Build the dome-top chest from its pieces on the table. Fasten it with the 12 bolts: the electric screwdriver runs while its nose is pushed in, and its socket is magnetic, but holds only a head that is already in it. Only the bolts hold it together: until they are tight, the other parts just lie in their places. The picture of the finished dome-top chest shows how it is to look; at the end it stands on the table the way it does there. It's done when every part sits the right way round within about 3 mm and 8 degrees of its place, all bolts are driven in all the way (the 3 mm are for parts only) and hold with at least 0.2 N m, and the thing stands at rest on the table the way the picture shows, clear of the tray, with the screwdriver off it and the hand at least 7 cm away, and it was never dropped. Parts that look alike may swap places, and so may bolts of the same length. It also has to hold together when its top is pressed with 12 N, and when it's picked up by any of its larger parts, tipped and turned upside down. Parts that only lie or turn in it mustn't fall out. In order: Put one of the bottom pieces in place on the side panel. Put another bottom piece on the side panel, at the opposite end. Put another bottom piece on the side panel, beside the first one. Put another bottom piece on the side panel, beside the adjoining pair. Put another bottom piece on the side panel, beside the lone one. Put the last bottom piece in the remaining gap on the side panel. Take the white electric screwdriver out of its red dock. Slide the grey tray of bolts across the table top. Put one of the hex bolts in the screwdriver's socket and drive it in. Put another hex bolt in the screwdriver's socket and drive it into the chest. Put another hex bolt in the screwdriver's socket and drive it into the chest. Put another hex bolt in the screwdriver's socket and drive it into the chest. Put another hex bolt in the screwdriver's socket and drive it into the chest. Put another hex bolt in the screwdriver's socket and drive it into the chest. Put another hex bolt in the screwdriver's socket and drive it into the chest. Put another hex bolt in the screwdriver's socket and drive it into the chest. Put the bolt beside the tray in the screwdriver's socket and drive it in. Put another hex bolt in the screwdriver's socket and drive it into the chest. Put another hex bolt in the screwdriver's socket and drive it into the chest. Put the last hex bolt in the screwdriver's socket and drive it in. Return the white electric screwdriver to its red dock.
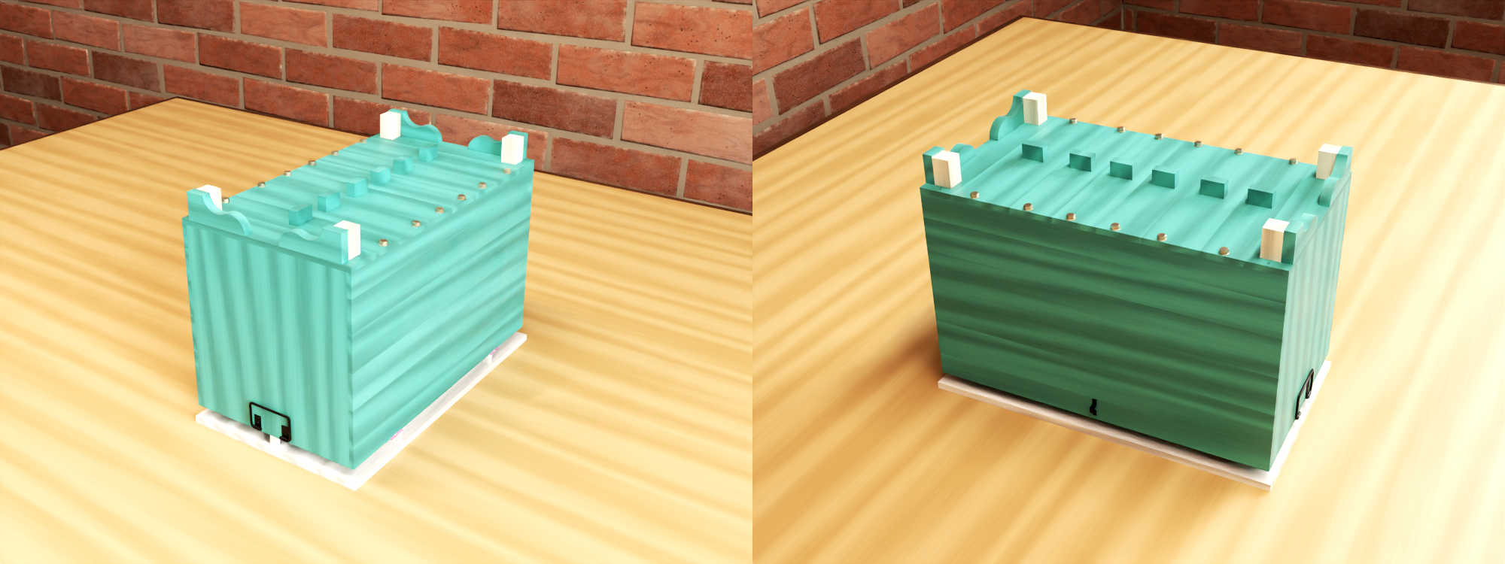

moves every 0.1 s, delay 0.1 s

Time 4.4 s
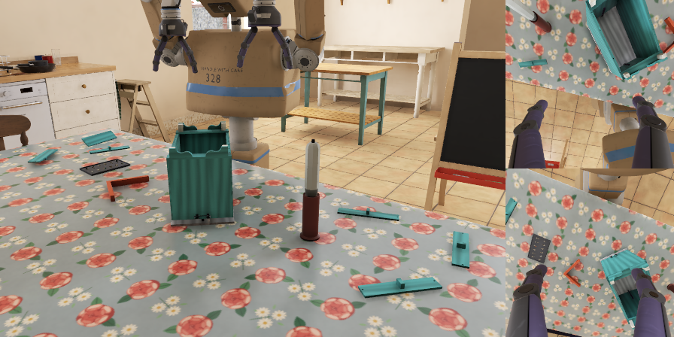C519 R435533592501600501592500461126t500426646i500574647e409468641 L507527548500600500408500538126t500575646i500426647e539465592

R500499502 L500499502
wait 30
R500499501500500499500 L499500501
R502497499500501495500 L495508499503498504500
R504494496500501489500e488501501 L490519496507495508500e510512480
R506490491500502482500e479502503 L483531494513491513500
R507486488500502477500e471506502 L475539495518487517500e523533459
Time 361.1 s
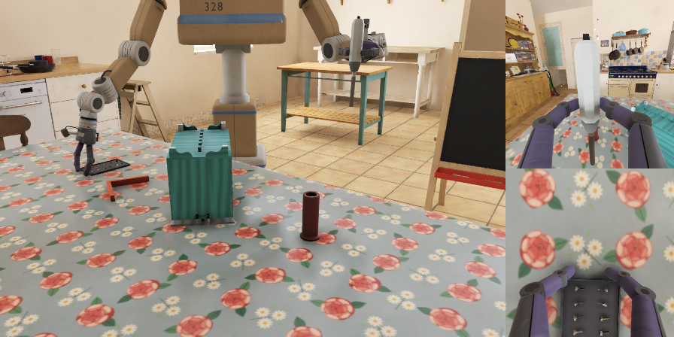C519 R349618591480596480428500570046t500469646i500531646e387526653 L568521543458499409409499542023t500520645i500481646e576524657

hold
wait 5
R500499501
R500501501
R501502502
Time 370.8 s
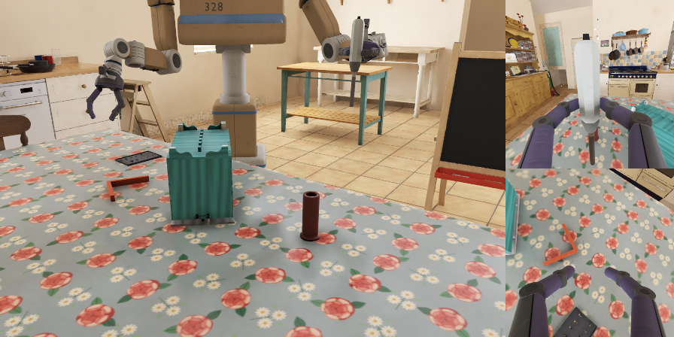C519 R376567581487582444401487504045t500469646i500531646e413536671 L568521543458499409409499542023t500520645i500481646e576524657

R503463463492485508500
R500463466493487507500
R499468473495491505500
R498475481497494504500
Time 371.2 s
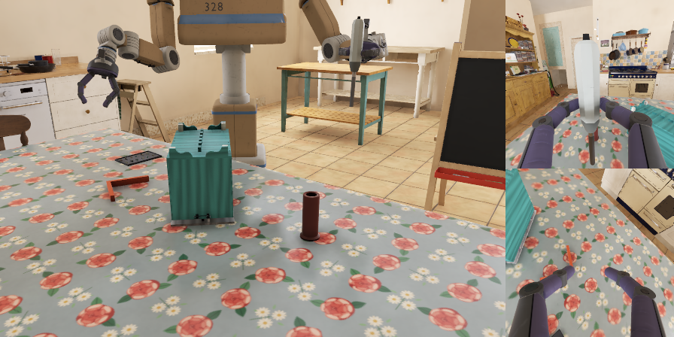C519 R377552566490575435404476487045t500469646i500531646e412532660 L568521543458499409409499542023t500520645i500481646e576524657

R499485490498497502500
R499492496
hold
hold
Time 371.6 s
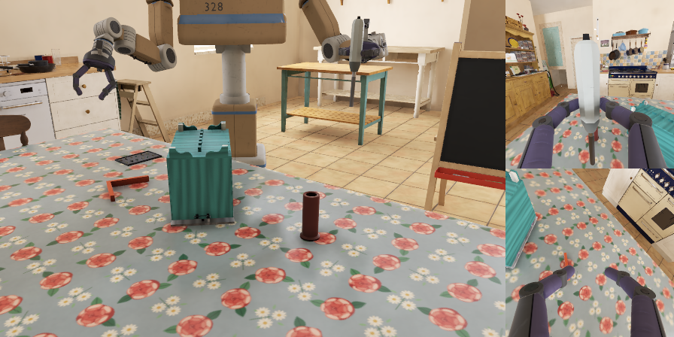C519 R377548563491574433404474485045t500469646i500531646e411531657 L568521543458499409409499542023t500520645i500481646e576524657

hold
hold
B502502494
B507507479
B512513461
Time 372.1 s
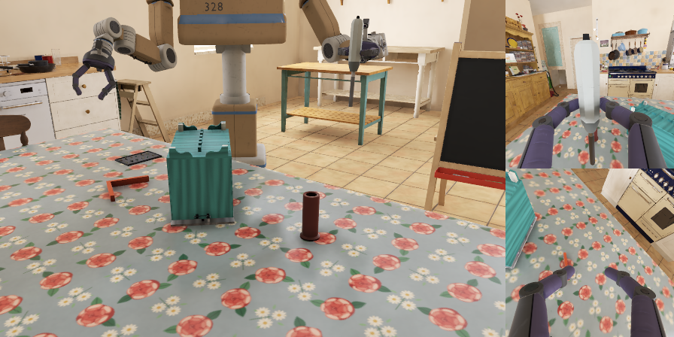C519 R375548565489574434404475487045t500469646i500531646e411531657 L565521540456499410410499544023t500520645i500481646e576524653

B516517449
B517517447
B514514457
B508508474
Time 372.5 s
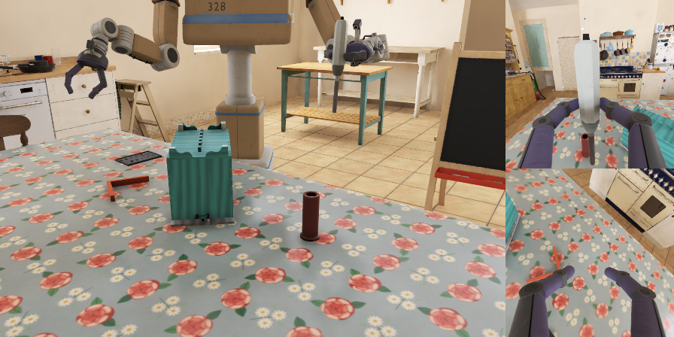C519 R365549572480574436403474500045t500469646i500531646e413531660 L550521522444499417417499556023t500520645i500481646e576524634

B504505484
B507509477
B512515461
B515519450
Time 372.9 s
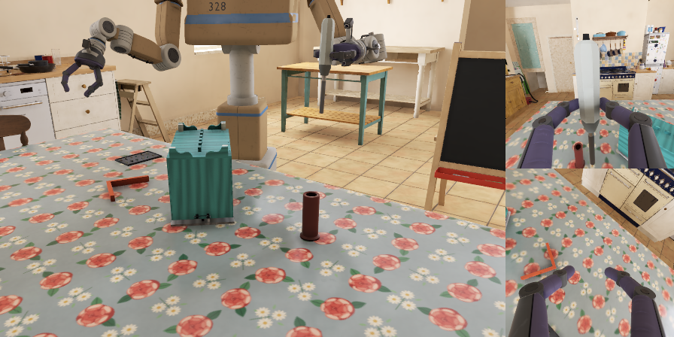C519 R359548580476574437404475508045t500469646i500531646e415531662 L541520516438499422422500562023t500520645i500481646e575524624

B514519450
B511515461
B506508478
B504506484
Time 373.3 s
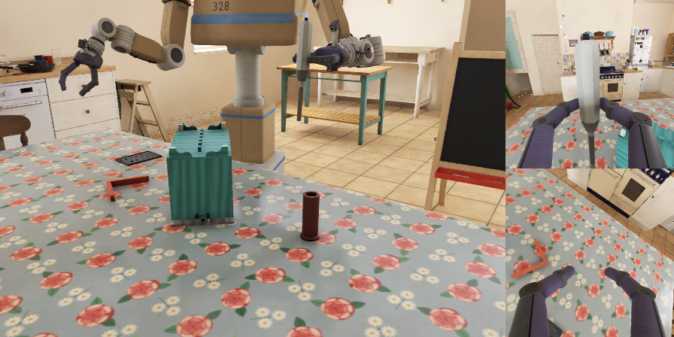C519 R354549586469574441405474518045t500469646i500531646e418531664 L528521503430499429429499570023t500520645i500481646e573524610

B507510474
B511516458
B513520448
B513519451
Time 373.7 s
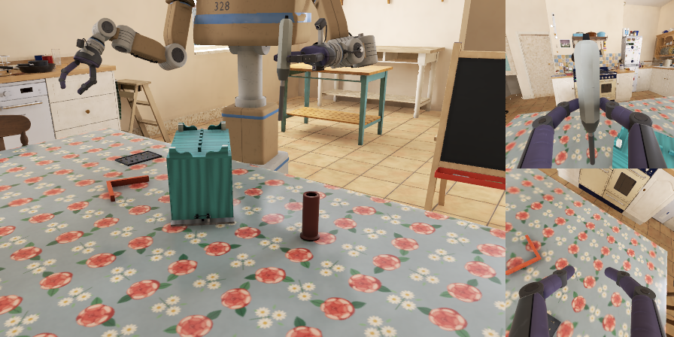C519 R350549595464574443407475526045t500469646i500531646e420531666 L515521497424499435435499576023t500520645i500481646e571524600

B510515463
B505508480
B503507483
B506512471
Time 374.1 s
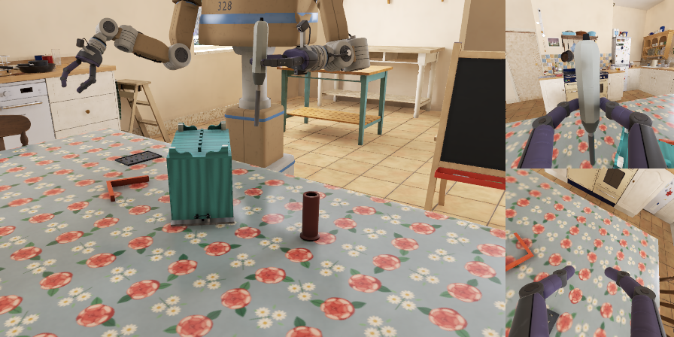C519 R347549603459574447410474534045t500469646i500531646e424531667 L503521490418499442442499582023t500520645i500481646e566524586

B510519455
B512522448
B511521452
B508515466
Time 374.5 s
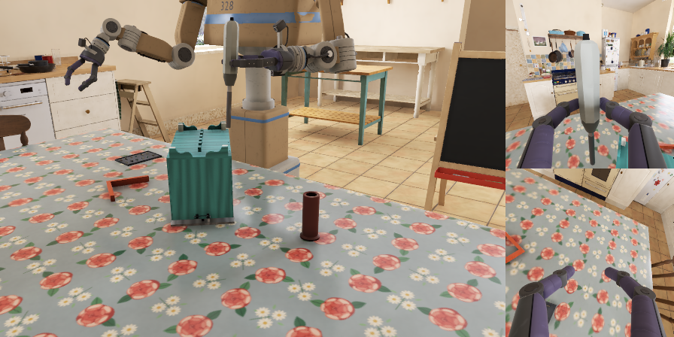C519 R344549616452574453415474547045t500469646i500531646e429531670 L483521483411499454454499589023t500520645i500481646e559524569

hold
hold
hold
hold
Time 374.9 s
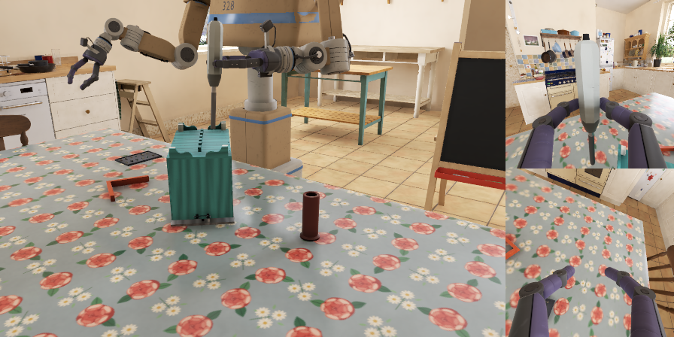C519 R344548620451574454417475549045t500469646i500531646e431531670 L479521483410499457457499590023t500520645i500481646e557524566

hold
hold
hold
hold
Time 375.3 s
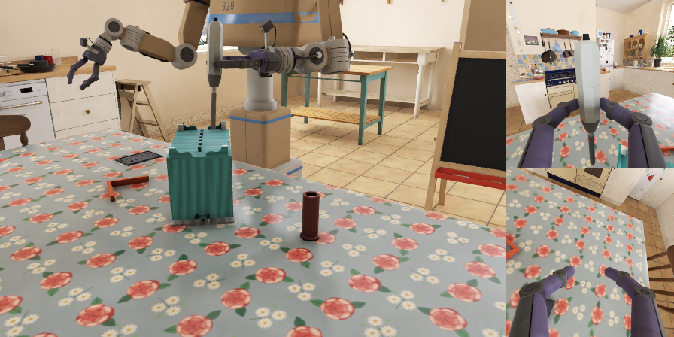C519 R344549619451574454417474549045t500469646i500531646e430531670 L479521482410499456456499590023t500520645i500481646e557524566

hold
hold
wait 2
R500504502e499504498 L500503502e500504498
R500512502e499512496 L500511502e500512498
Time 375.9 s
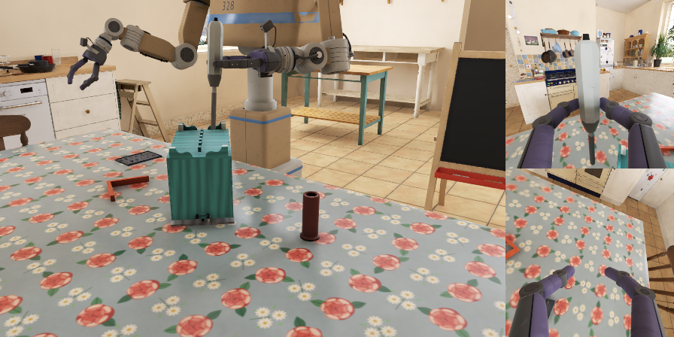C519 R344549619451574454417474549045t500469646i500531646e430531670 L479521482410499456456499590023t500520645i500481646e557524566

R500520501e499519496 L500519502e500520498
R500521501e498522496 L500520501e500522498
R500518502e498519497 L500516502e500519498
R500510502 L501509502
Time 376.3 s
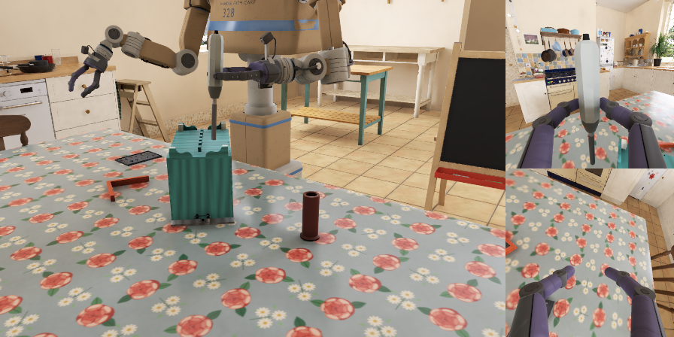C519 R344557619451574454417475549045t500469646i500531646e431539668 L479530482410499456456499590023t500520645i500481646e558533566

hold
L500498502
hold
hold
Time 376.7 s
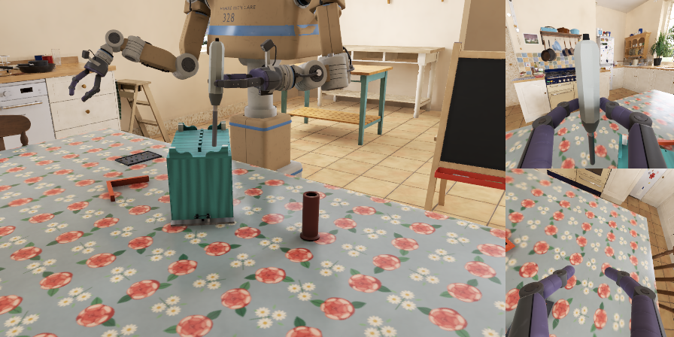C519 R344559619451574454417474549045t500469646i500531646e431540668 L479531482410499456456499590023t500520645i500481646e558534566

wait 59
Rt500494502i500505502
Rt500485504i500519504
Rt500467502i500529502
Rt500466499i500537498
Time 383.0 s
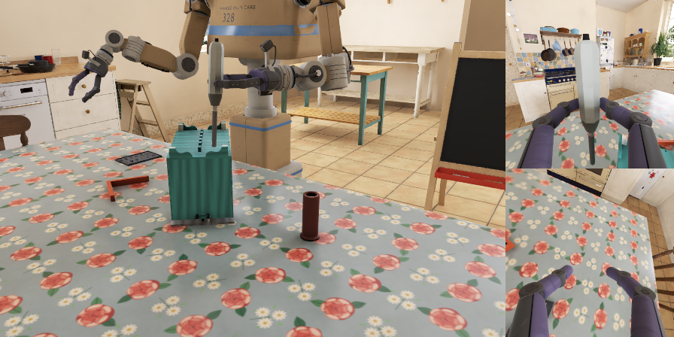C519 R344559619451574454417474549057t500463648i500536649e431540668 L479531482410499456456499590023t500520645i500481646e558534566

Rt500474497
Rt500487497i500516497
Rt500494498
hold
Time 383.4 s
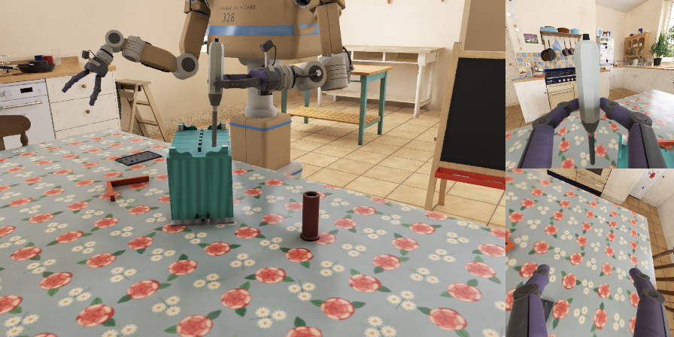C519 R344559619451574454417474549126t500427647i500573647e431540668 L479531482410499456456499590023t500520645i500481646e558534566

hold
hold
hold
hold
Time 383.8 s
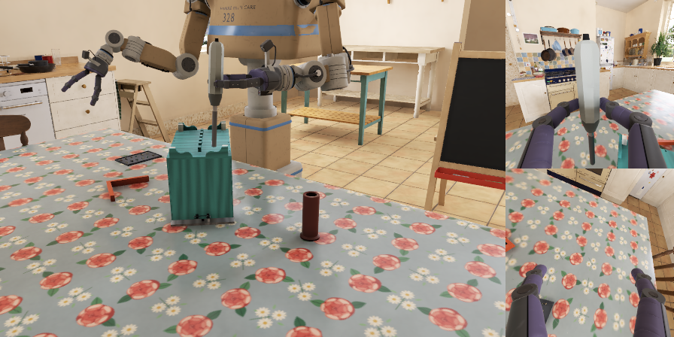C519 R344559619451574454417474549126t500425646i500574647e431540668 L479531482410499456456499590023t500520645i500481646e558534566

hold
R500500501501499500500t500510501i500491500
R501503501503498499500t500513501i500488500
R502507502505497499500t500512500
R506511504507495498500t500508499i500490499
R510513505509493498500t500506499i500490499
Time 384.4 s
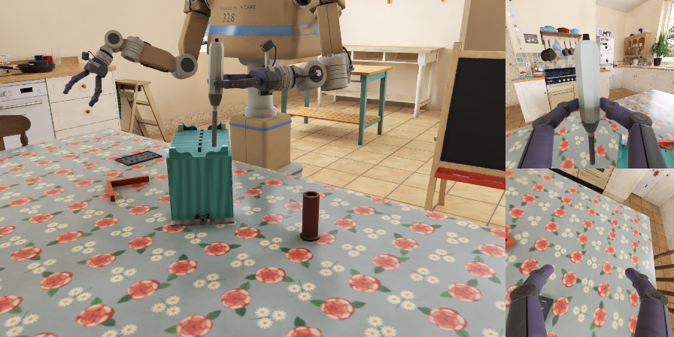C519 R344561619452576456415473546109t500437647i500562647e430540670 L479531482410499456456499590023t500520645i500481646e558534566

R514515507510492497500t500505500i500489500
R518517509511491496500t500505500i500488500
R521517509511490496500t500506500i500487496
R522516509511490496500t500508500i500488493
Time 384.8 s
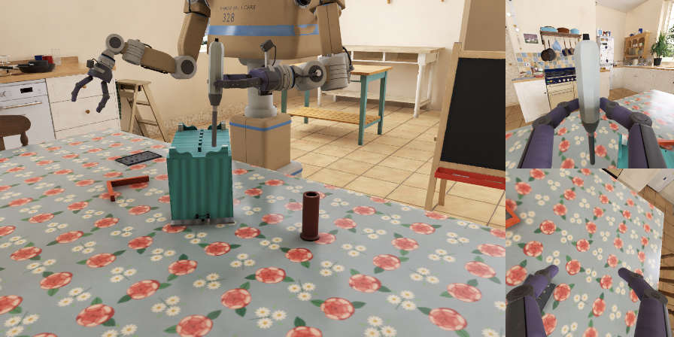C519 R350567622460584463410471533090t500444646i500550647e428542675 L479531482410499456456499590023t500520645i500481646e558534566

R522515510510490496500t500508500i500487486
R522515511510490495500t500508498i500488487
R523516510510490495500t500508495i500489491
R523516510509490495500t500508492i500490497
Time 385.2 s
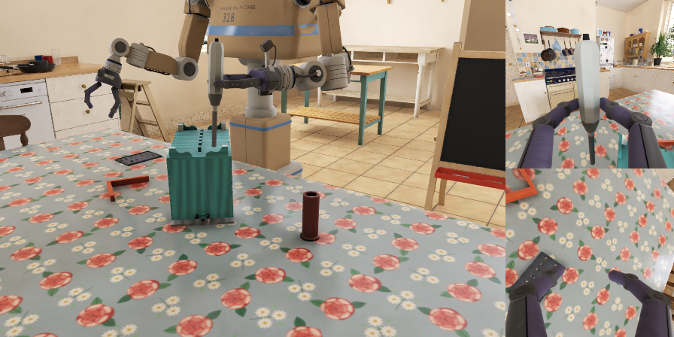C519 R360575626470591472405472513059t500455645i500531633e429544681 L479531482410499456456499590023t500520645i500481646e558534566

R523516510509490495500t500510489i500489499
R522516511509490494500t500511489i500488500
R522516511509490494500t500510492i500489500
R521515511508490494500t500507496i500495500
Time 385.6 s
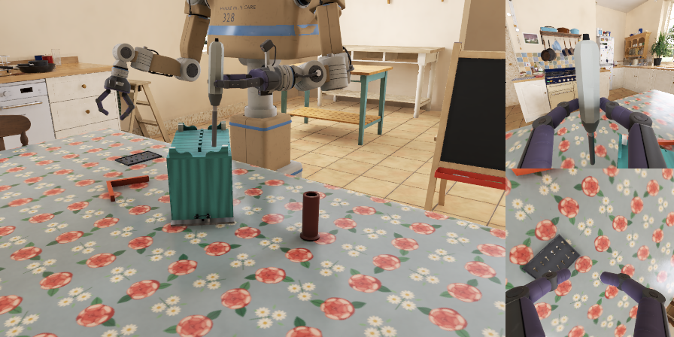C519 R369582630480596481402478496034t500468633i500519631e431545684 L479531482410499456456499590023t500520645i500481646e558534566

R521516511508489494500t500505499i500496500
R521517510508489494500t500505500
R520517509508489493500t500509500
R517516509507490493500t500504499i500498499
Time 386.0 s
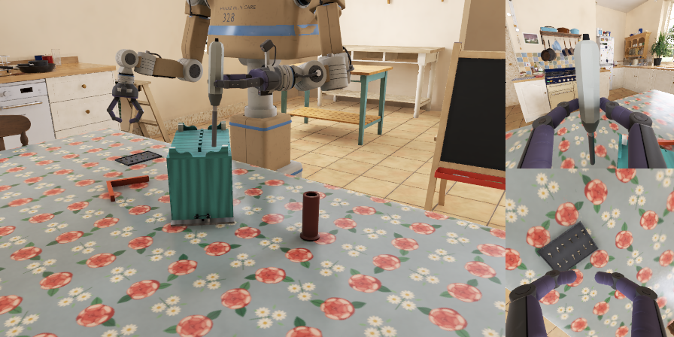C519 R378589634489599490403488479022t500475630i500514631e433545685 L479531482410499456456499590023t500520645i500481646e558534566

R513515507505491494500t500505498i500492496
R510513505504493495500t500508496i500486492
R507510504504494496500t500512494i500482488
R503505503503496497500t500510495i500488492
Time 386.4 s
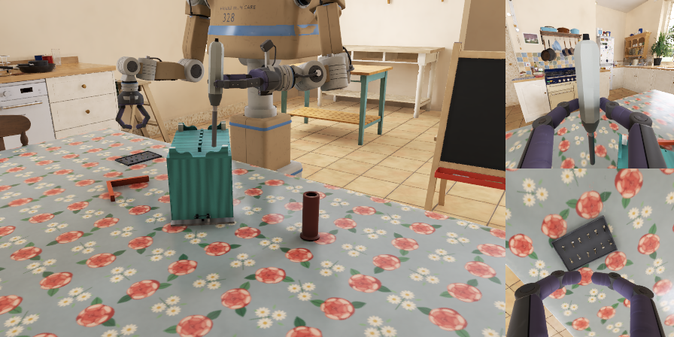C519 R383595636498600497405497468009t500482628i500507628e433545684 L479531482410499456456499590023t500520645i500481646e558534566

R501502502t500500502i500511506
Rt500499503i500512507
Rt500499504
hold
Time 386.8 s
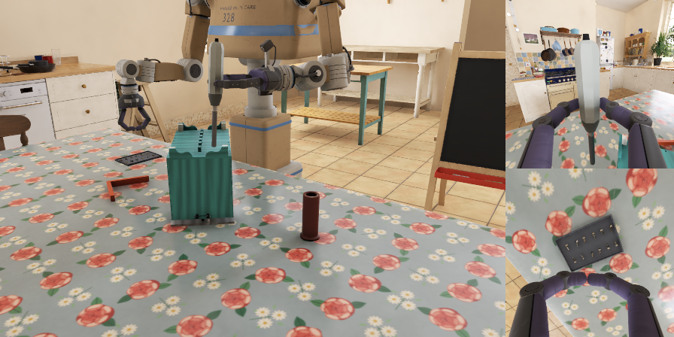C519 R384597637500600499407500464006t500487628i500509629e433545684 L479531482410499456456499590023t500520645i500481646e558534566

hold
hold
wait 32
R500503501500501500500
R499511501500503500500
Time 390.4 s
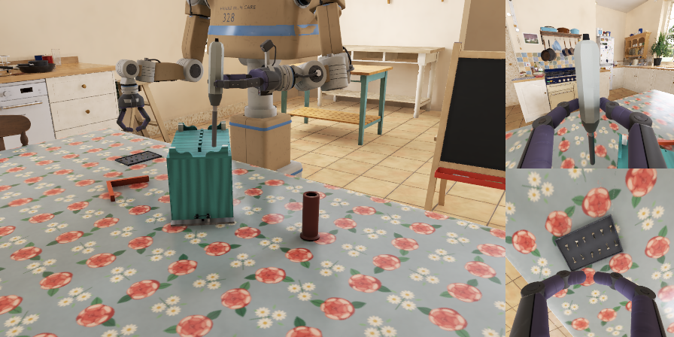C519 R384597637500600499406500465009t500487630i500513630e433545684 L479531482410499456456499590023t500520645i500481646e558534566

R499522501500506500500
R498532501499510501500
R498537501499512501500
R497534501500511501500
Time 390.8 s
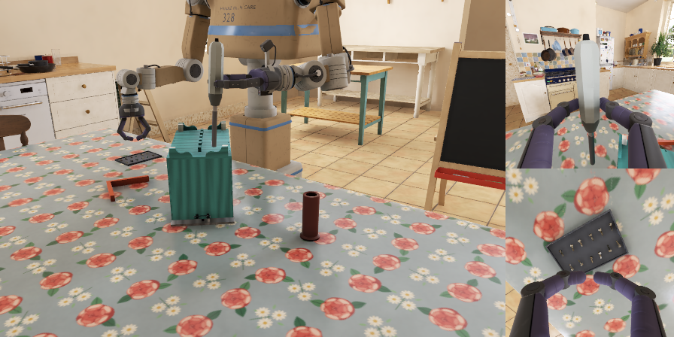C519 R383610637500600499403500477009t500487630i500513630e433545683 L479531482410499456456499590023t500520645i500481646e558534566

R498528501500508501500
R499521501
R500513501
hold
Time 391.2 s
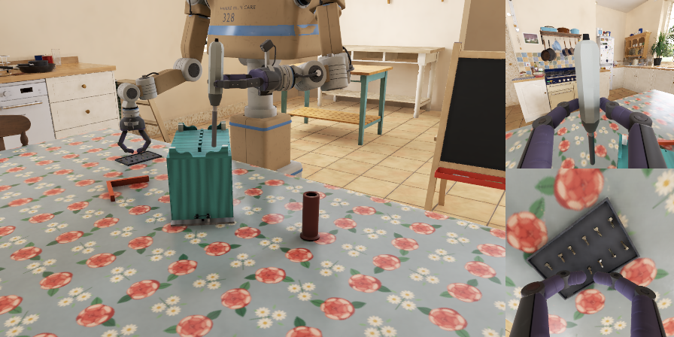C519 R383619636500600500401500484009t500487630i500513630e432544681 L479531482410499456456499590023t500520645i500481646e558534566

hold
hold
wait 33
R501500501
R501502502
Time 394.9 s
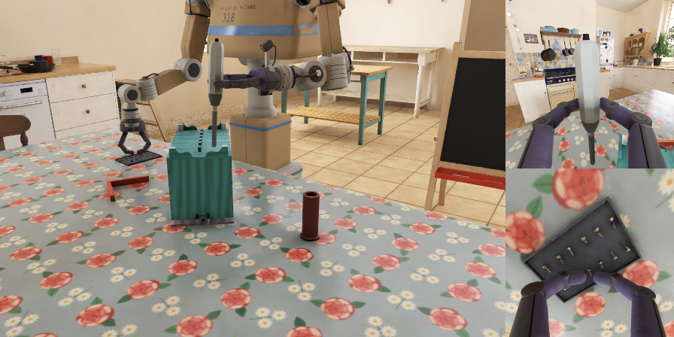C519 R383619636499600499401499484009t500487630i500513630e432544681 L479531482410499456456499590023t500520645i500481646e558534566

R500505502500501500500
R500506502
R500505501
R500503501
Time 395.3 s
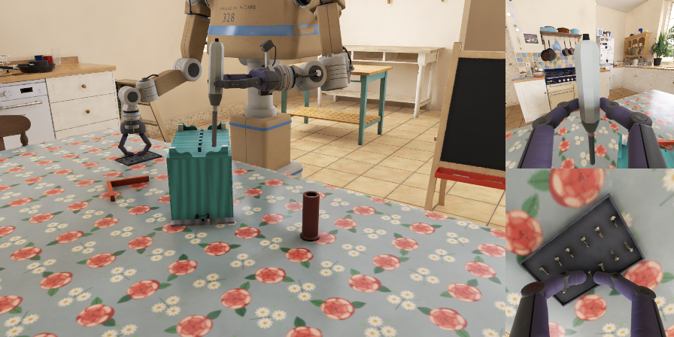C519 R383621636499600499401499485009t500487630i500513630e432544680 L479531482410499456456499590023t500520645i500481646e558534566

R500502501t500499500
hold
R500500501t500499501i500501501
hold
hold
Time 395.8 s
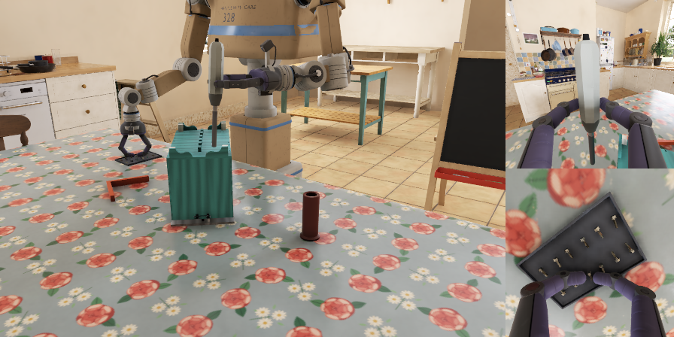C519 R383622636499600499401499485009t500487629i500512630e431544680 L479531482410499456456499590023t500520645i500481646e558534566

Rt500499502i500502502
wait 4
Rt500504501i500496501
hold
R500500502t500504500i500495500
Rt500504500i500495500
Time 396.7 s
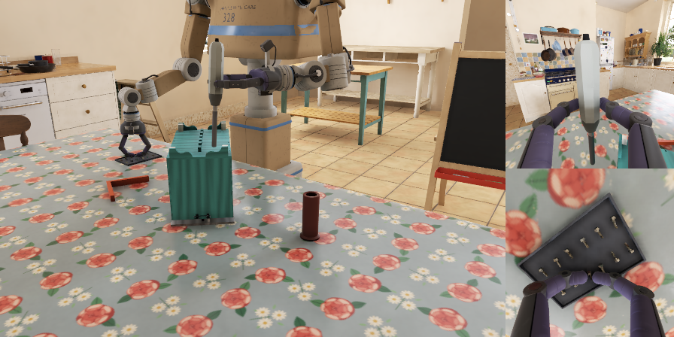C519 R383622636499600499401499485002t500491630i500510631e431544680 L479531482410499456456499590023t500520645i500481646e558534566

Ri500495500
R501500502t500501500
Rt500499499i500498498
Rt500502498i500495497e501501495
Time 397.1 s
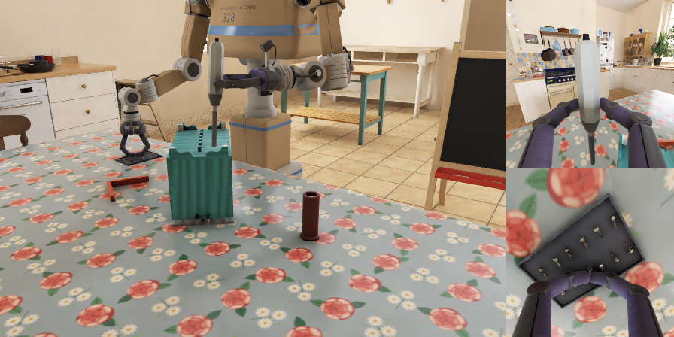C519 R383622636499600499401499485000t500492630i500506631e431544680 L479531482410499456456499590023t500520645i500481646e558534566

Ri500495497
R501497501t500504498i500494497
R500495501t500505498
R500492501i500493496
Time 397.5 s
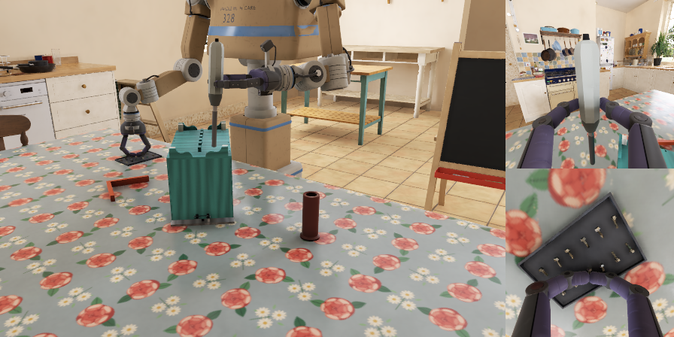C519 R383622636499600499401499484000t500492629i500506630e432545679 L479531482410499456456499590023t500520645i500481646e558534566

R500489502
R501490502
hold
hold
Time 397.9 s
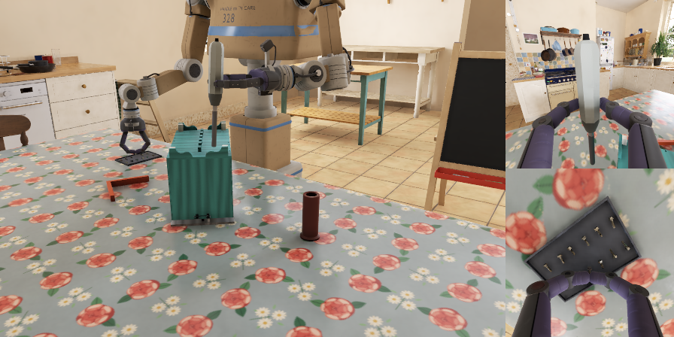C519 R383619637499600499401499484000t500493630i500506630e433545680 L479531482410499456456499590023t500520645i500481646e558534566

hold
hold
hold
R500499501
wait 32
R500496501499500500500 L500494502
R500488500498500500500 L499485503502500500500
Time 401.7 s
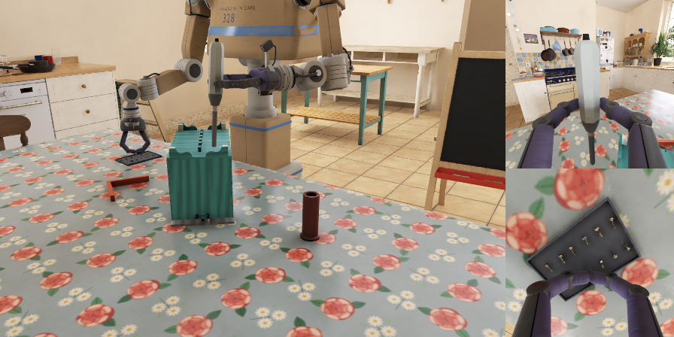C519 R383618636499600499401499485000t500493630i500506630e433545680 L479531482410499456456499590023t500520645i500481646e558534566

R501477499496500502500 L496475505505499500500
R502466495494500503500 L491468508508499501500
R504458489492500504500 L487465511509499501500
R506456483490500505500 L483468514510499501500
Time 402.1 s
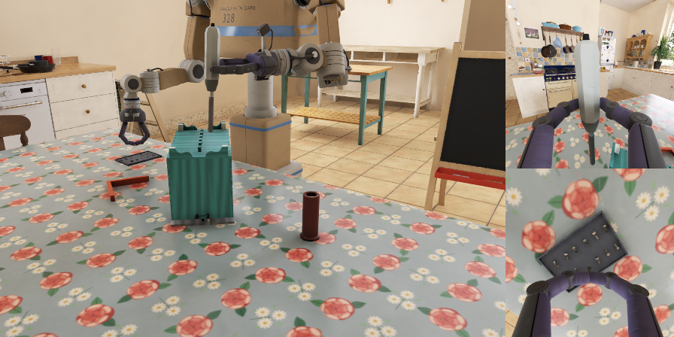C519 R383608634496600493401495485000t500493630i500506630e436546683 L477522484410502456456491589023t500520645i500481646e556534565

R509455478489501506500 L479470516511498502500
R511457475489501506500 L475473518512498502500
R512459472488500506500 L473477520512498501500
R513461470488500505500 L473480522511498501500
